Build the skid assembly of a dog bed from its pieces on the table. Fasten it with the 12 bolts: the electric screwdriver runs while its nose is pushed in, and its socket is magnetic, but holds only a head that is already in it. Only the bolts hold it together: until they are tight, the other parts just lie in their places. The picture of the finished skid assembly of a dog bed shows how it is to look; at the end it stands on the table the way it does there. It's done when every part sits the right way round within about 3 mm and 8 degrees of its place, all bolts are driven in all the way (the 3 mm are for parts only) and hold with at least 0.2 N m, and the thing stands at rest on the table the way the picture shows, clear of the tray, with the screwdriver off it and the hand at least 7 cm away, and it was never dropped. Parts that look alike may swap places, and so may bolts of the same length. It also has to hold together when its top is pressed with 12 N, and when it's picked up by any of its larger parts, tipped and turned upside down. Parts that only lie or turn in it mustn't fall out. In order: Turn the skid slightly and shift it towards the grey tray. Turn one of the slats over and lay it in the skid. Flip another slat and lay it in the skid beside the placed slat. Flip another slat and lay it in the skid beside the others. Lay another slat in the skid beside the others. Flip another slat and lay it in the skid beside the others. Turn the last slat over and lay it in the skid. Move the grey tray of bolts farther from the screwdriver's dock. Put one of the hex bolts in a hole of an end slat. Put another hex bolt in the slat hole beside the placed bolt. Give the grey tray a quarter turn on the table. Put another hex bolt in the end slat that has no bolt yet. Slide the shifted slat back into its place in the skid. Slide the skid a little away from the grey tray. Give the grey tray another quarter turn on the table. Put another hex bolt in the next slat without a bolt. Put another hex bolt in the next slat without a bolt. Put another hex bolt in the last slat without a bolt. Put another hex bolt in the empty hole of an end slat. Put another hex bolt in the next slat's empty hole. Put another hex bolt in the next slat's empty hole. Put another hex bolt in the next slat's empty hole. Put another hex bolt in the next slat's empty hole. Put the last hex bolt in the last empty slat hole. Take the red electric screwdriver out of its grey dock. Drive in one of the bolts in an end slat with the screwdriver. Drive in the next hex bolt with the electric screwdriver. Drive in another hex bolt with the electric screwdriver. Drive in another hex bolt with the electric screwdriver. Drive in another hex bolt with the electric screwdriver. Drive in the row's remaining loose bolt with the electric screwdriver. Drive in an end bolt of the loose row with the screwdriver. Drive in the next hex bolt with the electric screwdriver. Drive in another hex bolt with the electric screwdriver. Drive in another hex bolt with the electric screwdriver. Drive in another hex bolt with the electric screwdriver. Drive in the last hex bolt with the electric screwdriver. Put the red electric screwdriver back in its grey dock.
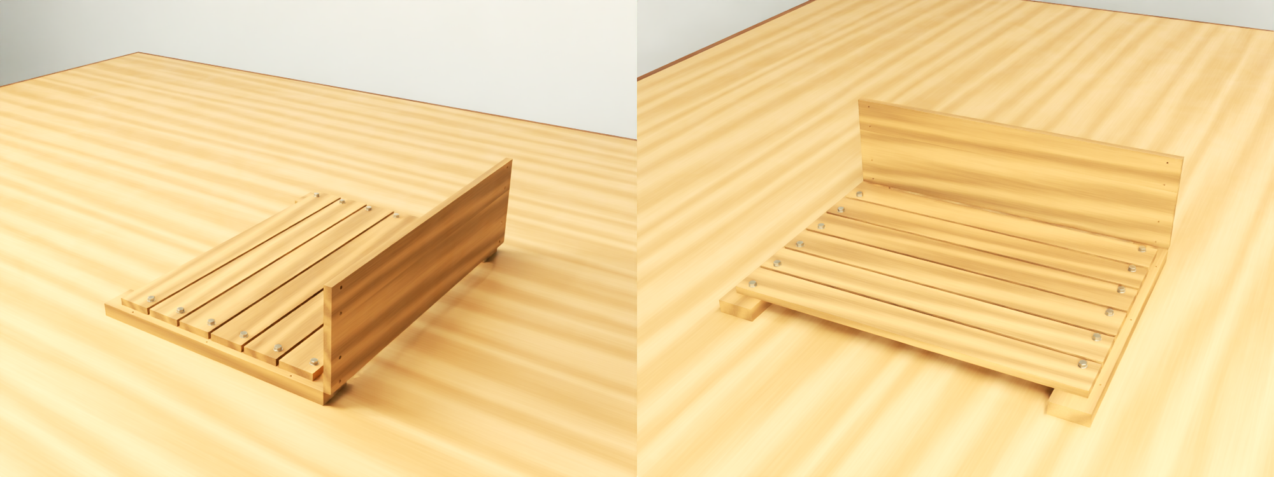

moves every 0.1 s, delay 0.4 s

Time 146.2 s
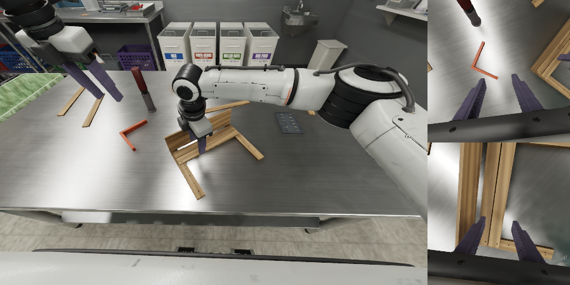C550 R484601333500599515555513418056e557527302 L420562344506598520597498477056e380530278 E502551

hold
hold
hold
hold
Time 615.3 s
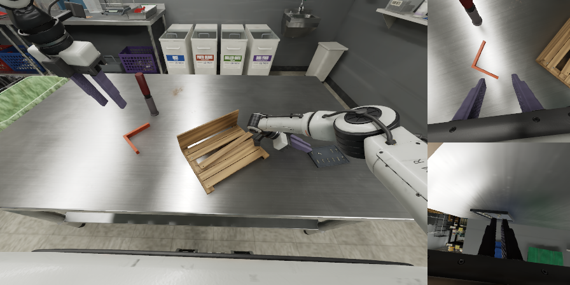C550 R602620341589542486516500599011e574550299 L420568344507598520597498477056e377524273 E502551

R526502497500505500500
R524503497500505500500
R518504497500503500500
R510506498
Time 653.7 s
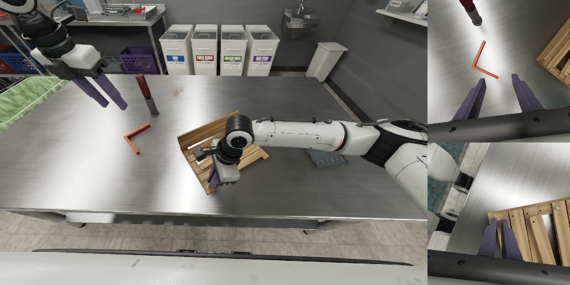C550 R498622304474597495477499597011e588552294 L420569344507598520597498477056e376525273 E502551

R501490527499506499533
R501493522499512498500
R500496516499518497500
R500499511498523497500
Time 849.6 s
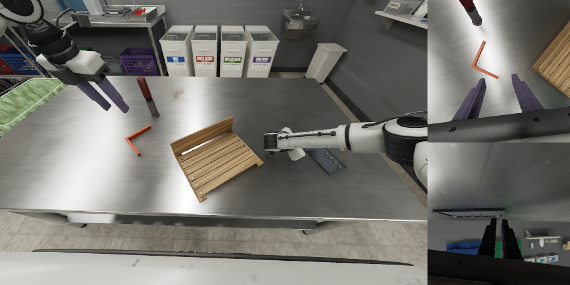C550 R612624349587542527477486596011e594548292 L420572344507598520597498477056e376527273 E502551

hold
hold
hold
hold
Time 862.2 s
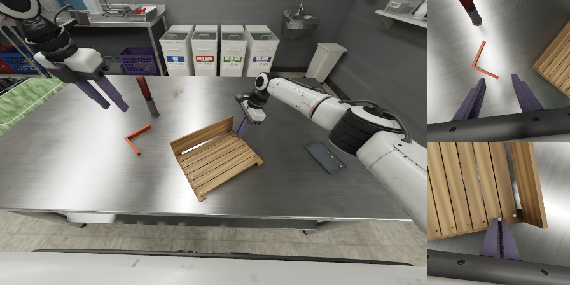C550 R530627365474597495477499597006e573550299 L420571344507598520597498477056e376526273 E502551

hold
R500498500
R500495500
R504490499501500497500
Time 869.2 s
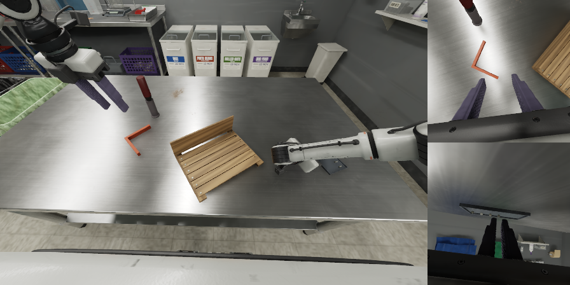C550 R615623337585542530466500594011e603544288 L420571344507598520597498477056e376526273 E502551

R525504509e512506490
R521504508
R513505505
R505508501500500500500e502509496
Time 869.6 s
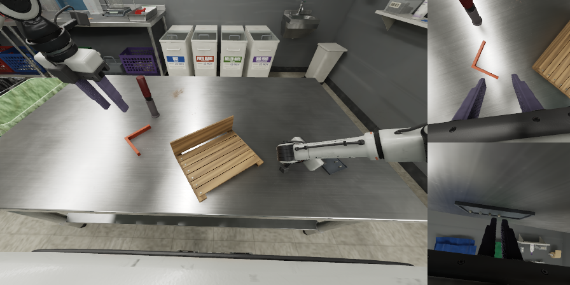C550 R623623340586542530467500594011e606544286 L419571344507598520597498477056e376526273 E502551

R501507500
R500504500e501507497
hold
R500502500
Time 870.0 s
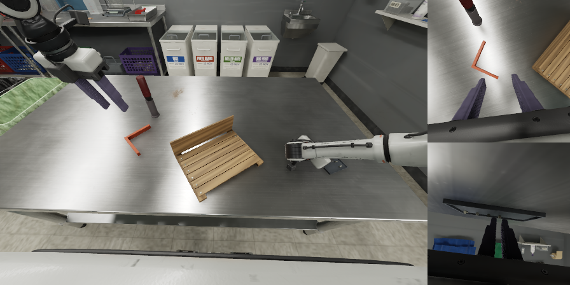C550 R629626342586542530467500594011e609547283 L420571344507598520597498477056e376526273 E502551

R500502500500500501489
hold
hold
hold
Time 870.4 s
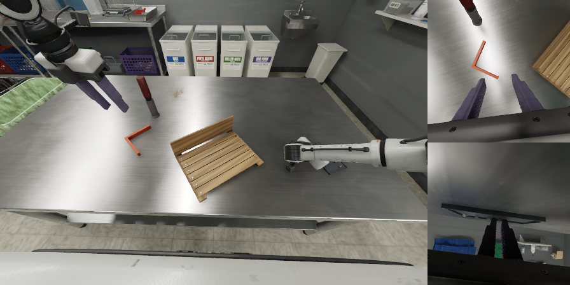C550 R629627343586542530467500594011e609549283 L420572344507598520597498477056e376526273 E502551

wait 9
R499499500
R498494500499500502500
R492487502498500505500
R484483503497501508500
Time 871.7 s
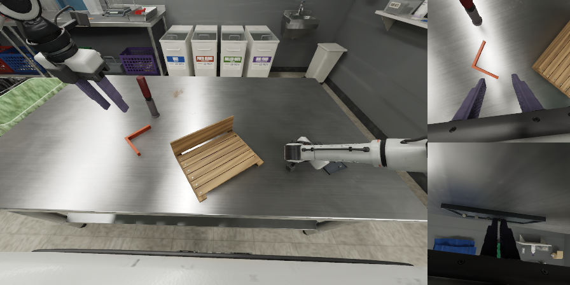C550 R629627343586542530467500594006e609549282 L420572344507598520597498477056e376526273 E502551

R473482504495502513500
R463484506494502518500
R456487507494502520500
R453491508494502520500
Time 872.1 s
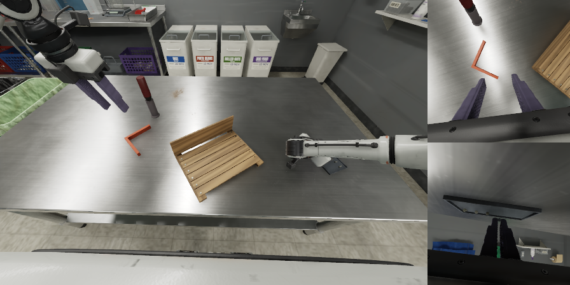C550 R625623343582549529467500594006e611545282 L419571344507598520597498477056e376526273 E502551

R451493508493501521500
R450494508494501521500e490492509
R449495509494502520500
R448496509494502520500
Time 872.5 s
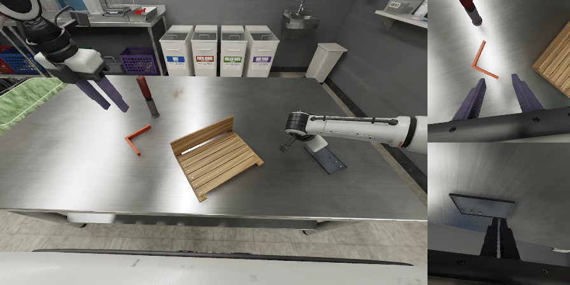C550 R607617346565573521470500595006e610539283 L420571344507598520597498477056e376526273 E502551

R447497508495501521500
R447497508495501521500
R447497509495502520500
R447499509495502520500e482504511
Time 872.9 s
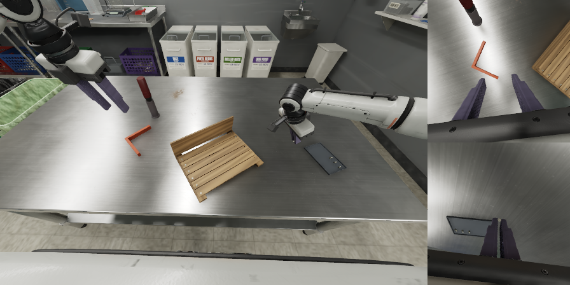C550 R584616350540591511473500596006e605538287 L420572344507598520597498477056e376526273 E502551

R447501508495501521500
R448501508495501521500
R452504507496502519500
R458506506497502516500
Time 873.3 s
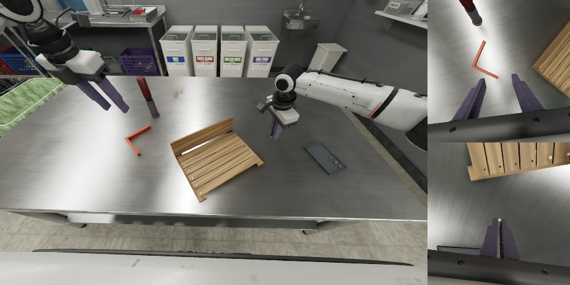C550 R560614354510600503475500597006e597539292 L419572344507598520597498477056e376526273 E502551

R470507505498501511500
R482507503499500507500
R491505502
hold
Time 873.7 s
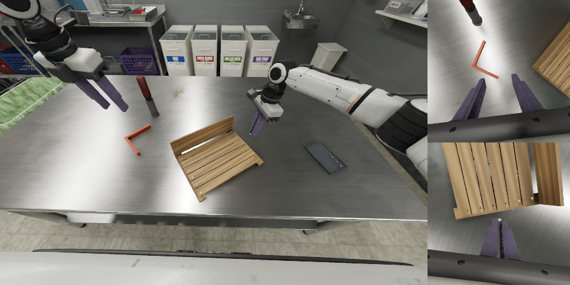C550 R539616357481598496478500597006e589544295 L419571344507598520597498477056e376526273 E502551

hold
hold
hold
hold
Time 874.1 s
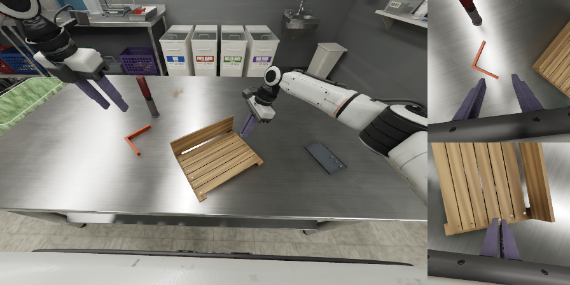C550 R533618358475597495478499597006e586547296 L420571344507598520597498477056e376526273 E502551

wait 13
R500506499
R500512499
R500515500
R500515500e499504500
R500512500
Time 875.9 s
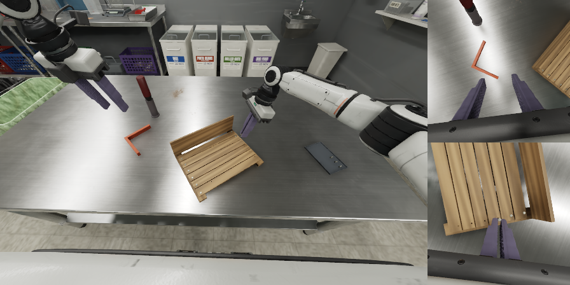C550 R534619358475597495478499597006e587547296 L420571344507598520597498477056e376526273 E502551

R500506500
R500503500
R500502502
R499501501
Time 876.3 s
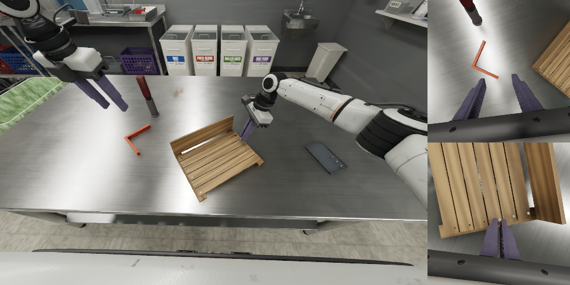C550 R534624358475597495478499597006e586548296 L419570344507598520597498477056e376525273 E502551

hold
R499500499
R499500498
R500500498
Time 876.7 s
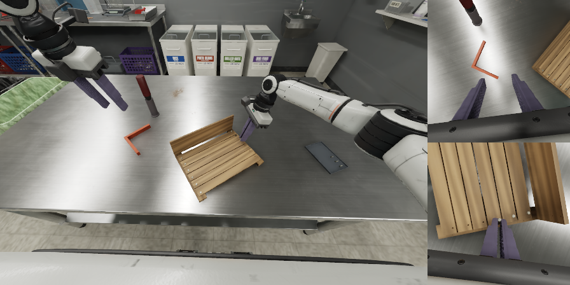C550 R534625358475597495477499597006e585549296 L420570344507598520597498477056e376525273 E502551

R502501499
hold
R502501501
R502501501
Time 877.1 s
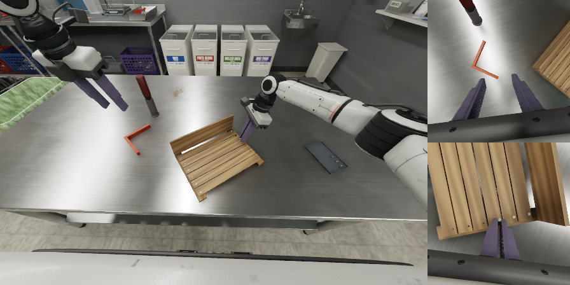C550 R533625357475597495477499597006e586549296 L420570344507598520597498477056e376525273 E502551

R501501502500500500500
R500501502
R499501501
R499502500
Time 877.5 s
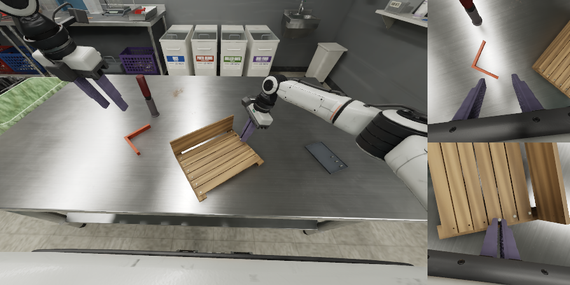C550 R534625357475597495478499597006e586549296 L420570344507598520597498477056e376525273 E502551

R499503499
hold
hold
hold
